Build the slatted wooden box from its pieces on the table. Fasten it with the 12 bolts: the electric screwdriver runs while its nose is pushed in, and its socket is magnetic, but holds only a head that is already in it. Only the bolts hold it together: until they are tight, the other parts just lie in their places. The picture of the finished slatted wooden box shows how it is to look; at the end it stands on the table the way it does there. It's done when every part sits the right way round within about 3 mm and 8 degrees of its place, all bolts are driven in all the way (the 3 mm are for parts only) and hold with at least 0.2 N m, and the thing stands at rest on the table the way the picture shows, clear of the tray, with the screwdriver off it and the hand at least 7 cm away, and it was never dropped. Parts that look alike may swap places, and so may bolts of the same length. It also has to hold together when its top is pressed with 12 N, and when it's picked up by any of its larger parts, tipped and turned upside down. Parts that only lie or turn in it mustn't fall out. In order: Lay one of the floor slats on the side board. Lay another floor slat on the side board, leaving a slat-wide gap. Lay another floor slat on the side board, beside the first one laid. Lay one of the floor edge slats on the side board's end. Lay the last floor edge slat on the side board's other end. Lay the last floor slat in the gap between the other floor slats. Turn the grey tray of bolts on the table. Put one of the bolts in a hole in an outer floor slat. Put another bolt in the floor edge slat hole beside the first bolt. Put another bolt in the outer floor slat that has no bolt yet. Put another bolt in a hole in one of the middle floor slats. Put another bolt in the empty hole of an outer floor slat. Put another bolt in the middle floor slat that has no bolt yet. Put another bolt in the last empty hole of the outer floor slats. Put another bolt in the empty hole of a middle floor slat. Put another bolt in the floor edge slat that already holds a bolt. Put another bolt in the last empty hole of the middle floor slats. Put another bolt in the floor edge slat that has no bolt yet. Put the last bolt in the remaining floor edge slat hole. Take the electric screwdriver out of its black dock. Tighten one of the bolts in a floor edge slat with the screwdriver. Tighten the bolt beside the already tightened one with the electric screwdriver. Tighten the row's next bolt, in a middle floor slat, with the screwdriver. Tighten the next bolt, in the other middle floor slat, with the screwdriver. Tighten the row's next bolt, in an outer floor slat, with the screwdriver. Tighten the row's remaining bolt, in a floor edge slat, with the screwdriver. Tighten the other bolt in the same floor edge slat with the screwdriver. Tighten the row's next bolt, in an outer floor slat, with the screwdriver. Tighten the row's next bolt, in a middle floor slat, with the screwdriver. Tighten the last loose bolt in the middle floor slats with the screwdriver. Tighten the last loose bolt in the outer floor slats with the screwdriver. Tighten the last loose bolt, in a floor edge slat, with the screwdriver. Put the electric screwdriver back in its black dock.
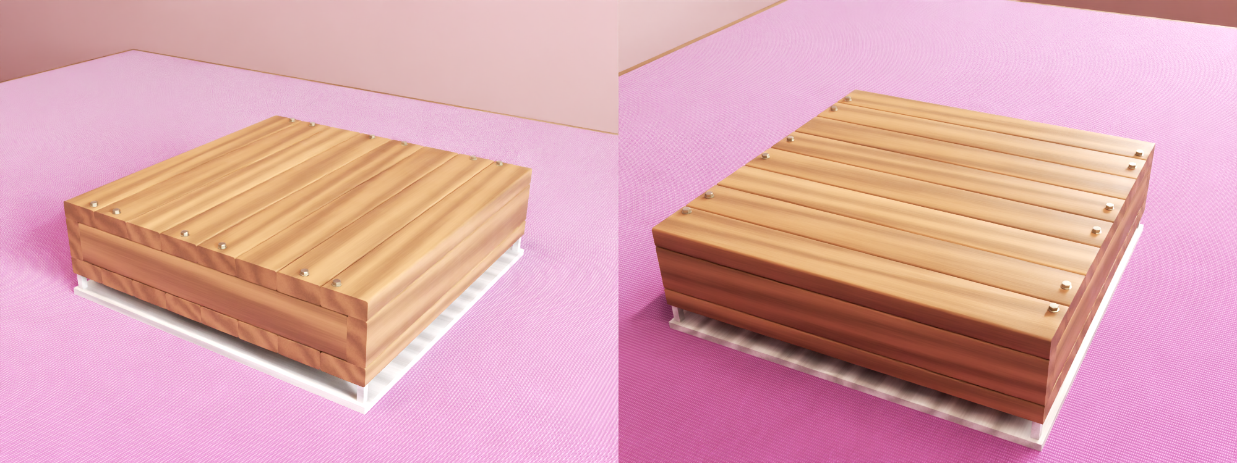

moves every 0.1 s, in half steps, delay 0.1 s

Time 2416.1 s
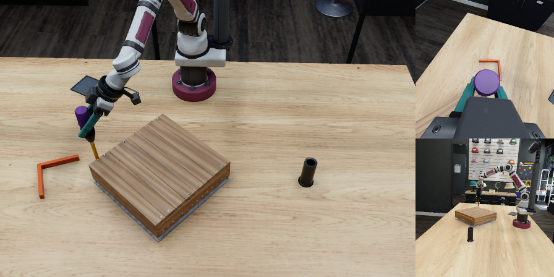C548 R409713448439578487479500598036

R500504500
R500504500
R502504500
R502504500
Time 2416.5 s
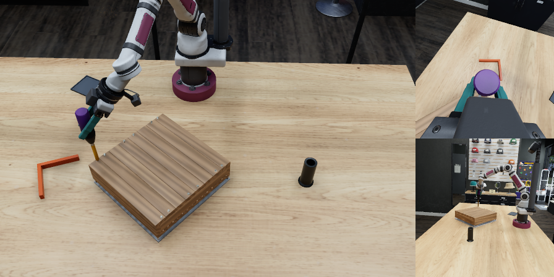C548 R409714448439578487479499598036

hold
R500506500
R500508500
R500508500
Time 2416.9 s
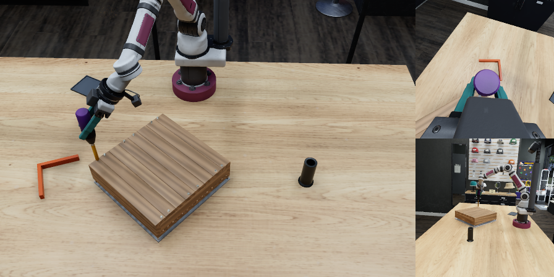C548 R409714448439578487479499598036

hold
hold
R500506500
hold
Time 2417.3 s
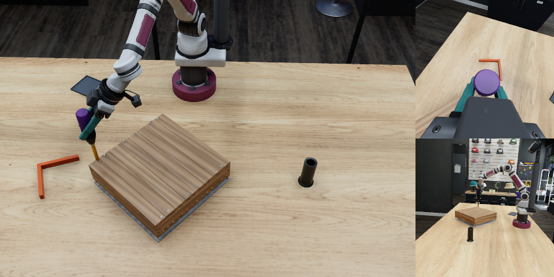C548 R409714448439578487479499598036

hold
R500506500
hold
R500508500
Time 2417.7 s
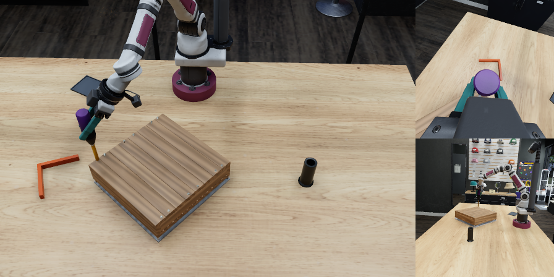C548 R409715448439578487479499598036

hold
hold
hold
hold
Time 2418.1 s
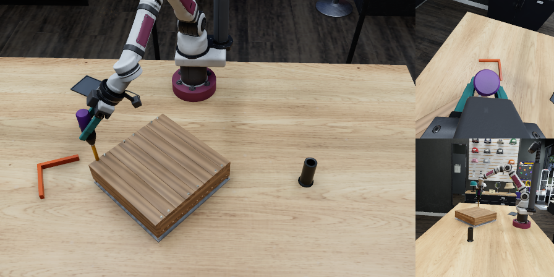C548 R409715448439578487479499598036

R500508500
hold
hold
hold
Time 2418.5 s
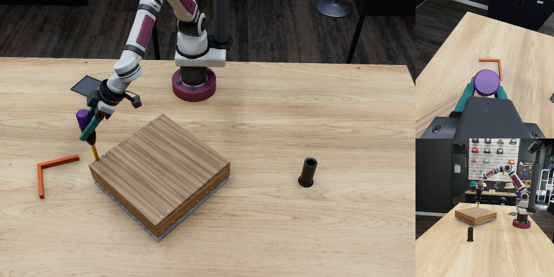C548 R409715448439578487479499598036

hold
hold
R500508500
hold
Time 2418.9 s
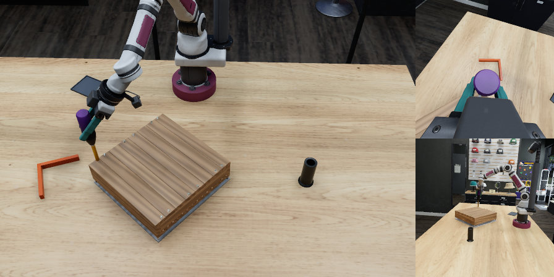C548 R409715448439578487479499598036

hold
hold
R500508500
hold
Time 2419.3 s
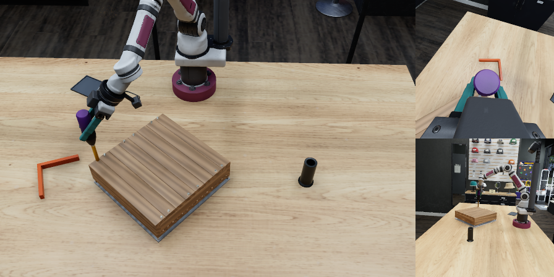C548 R409716448439578487479499598036

hold
hold
hold
R500508500
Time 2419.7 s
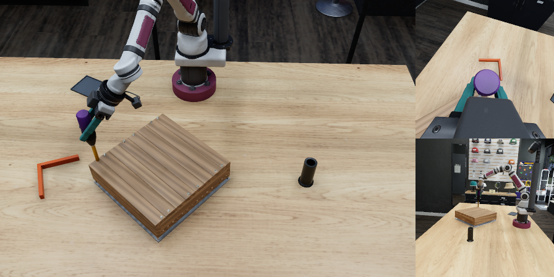C548 R409716448439578487479499598036

hold
R500508500
hold
R500508500
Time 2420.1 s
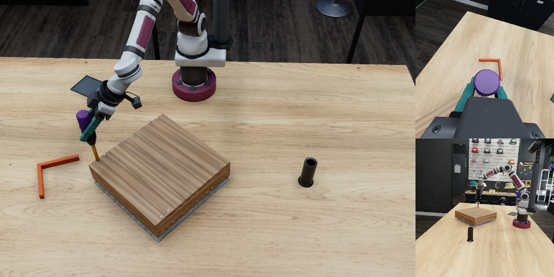C548 R409716448439578487479499598036

hold
hold
R500508500
hold
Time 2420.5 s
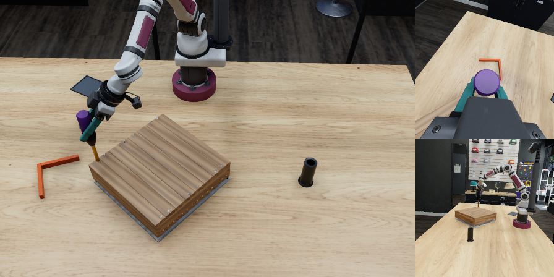C548 R409716448439578487479499598036

R500508500
hold
R500508500
hold
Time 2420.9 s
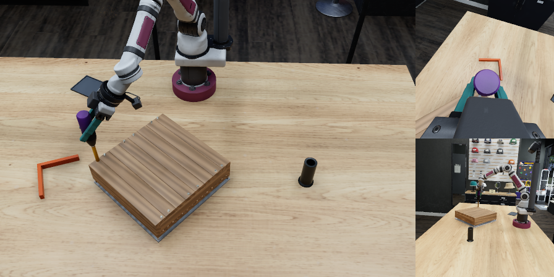C548 R409716448439578487479499598036

R500508500
hold
R500510500
hold
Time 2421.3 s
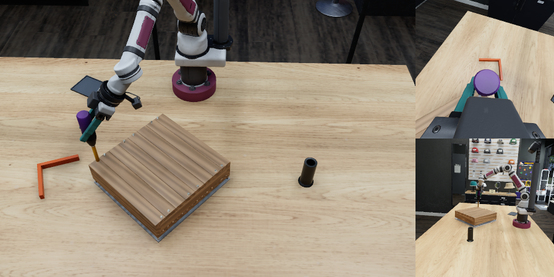C548 R409716448439578487479499598036

hold
R500498500
hold
hold
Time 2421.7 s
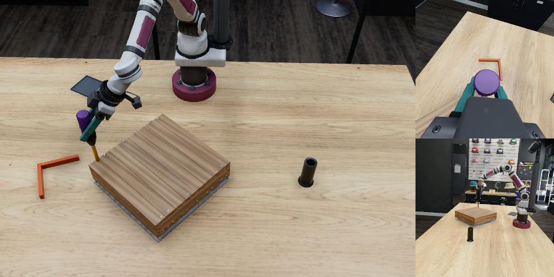C548 R409716448439578487479499598036

hold
hold
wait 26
R500500500
R500488500
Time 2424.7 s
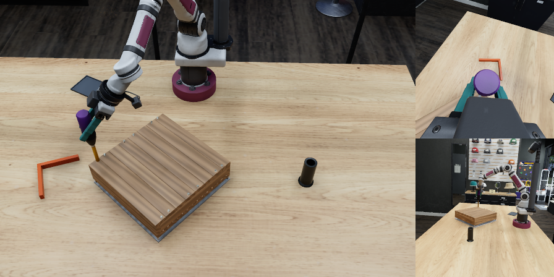C548 R409716448439578487479499598036

R505476505
R515468517
R524476527
R520492524
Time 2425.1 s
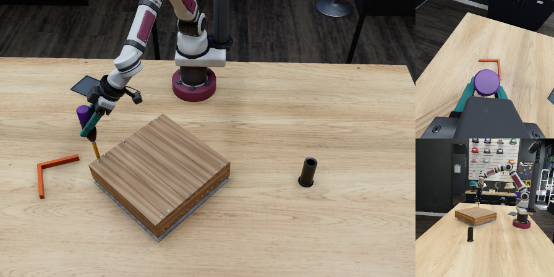C548 R411712450439578487479500598036

R512504514
R505504507
hold
hold
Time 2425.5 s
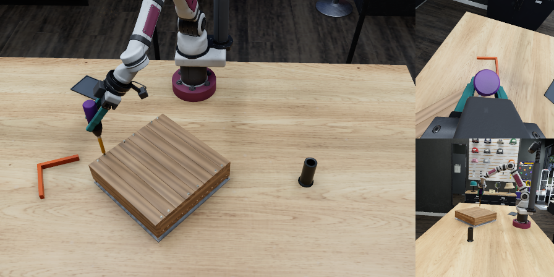C548 R414712453439578487479500598036

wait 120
R502502500
R502506498
R500506498
R500506500
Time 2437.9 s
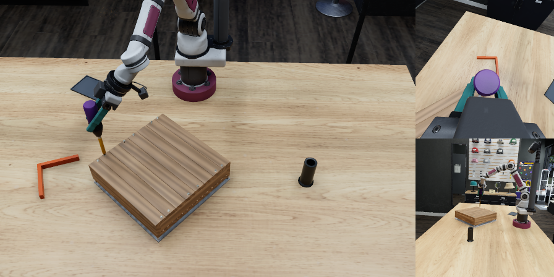C548 R414712453439578487479500598036

R500506500
R500504500
R500506500
R500508500
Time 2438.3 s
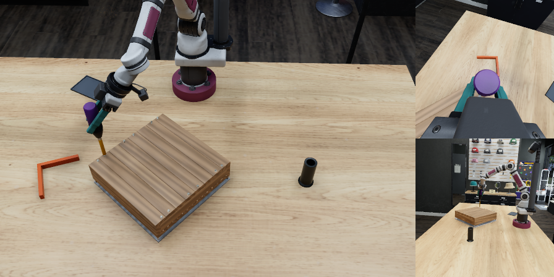C548 R414713453439578487479500598036

R500508500
R500508500
R500510500
hold
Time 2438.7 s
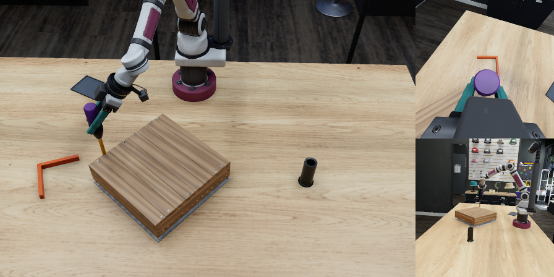C548 R414714453439578487479499598036

R500508500
hold
hold
R500506500
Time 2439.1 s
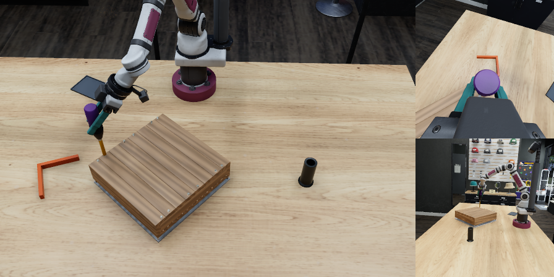C548 R414715453439578487479499598036

hold
R500506500
R500508500
hold
